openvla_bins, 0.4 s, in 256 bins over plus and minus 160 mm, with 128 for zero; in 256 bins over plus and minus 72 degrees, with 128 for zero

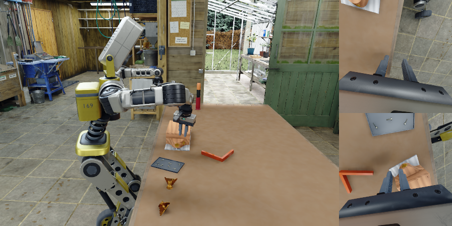R 73 111 1274, -6 87 49, -93 -23 28, 18. L -78 -90 1723, 0 95 33, -99 -4 10, 36. Base. Camera 646, 0 -95 -32

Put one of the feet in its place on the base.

129 141 97 130 133 130 42 128 128 128 128 128 128 84 128 128 128
